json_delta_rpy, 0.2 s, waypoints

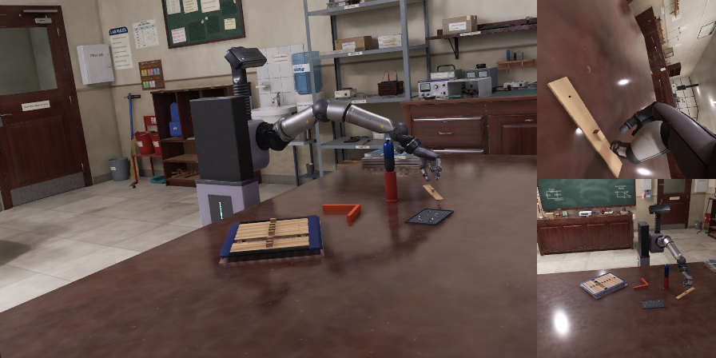R 85 -807 56, -28 -20 -94, 51 -86 3, 8, tips 13 25 104, 13 54 105, 5 37 62, -9 34 56. Base. Camera -1803 -1594 526, 76 62 -20, 61 -79 -11

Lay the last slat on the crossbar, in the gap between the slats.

{"arm": {"position": {"x": 0.1, "y": 1.0, "z": -12.0}, "rotation": {"roll": 0.0, "pitch": 0.0, "yaw": 0.1}, "index": {"index_x": -0.1, "index_y": 0.2, "index_z": 0.0}, "middle": {"middle_x": 0.0, "middle_y": 0.0, "middle_z": 0.1}, "ring": {"ring_x": 0.0, "ring_y": 0.0, "ring_z": 0.1}}}
